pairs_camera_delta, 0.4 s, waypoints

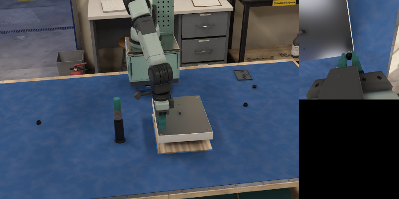R 48 97 1550, 4 86 52, 10 51 -85, 20. Camera 1024, -3 -85 -52

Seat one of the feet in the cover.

position x=+0 y=+14 z=+8 grip=-3
